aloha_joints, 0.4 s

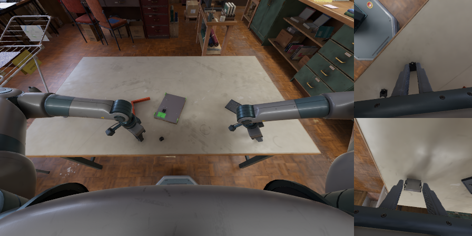R joints 82 56 -122 127 -126 102 -9, 411 -466 30, -2 -64 -77, 100 -3 0, 53. L joints 74 48 -105 133 -116 78 -128, 404 211 17, 0 0 -100, 59 80 -1, 18. Torso joints 694. Base. Head -1 56. Camera 125 -1 646, 55 0 -84, -1 -100 0
[1.297, 0.845, -1.827, 2.322, -2.025, 1.367, -2.234, 0.14, 1.437, 0.984, -2.132, 2.208, -2.192, 1.787, -0.154, 0.42, 0.694, 0.000, 0.000, 0.000, -0.009, 0.986]

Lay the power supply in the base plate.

[1.296, 0.844, -1.828, 2.321, -2.026, 1.368, -2.234, 0.13, 1.420, 0.977, -2.133, 2.185, -2.199, 1.773, -0.151, 0.42, 0.694, 0.000, 0.000, 0.000, -0.011, 0.986]
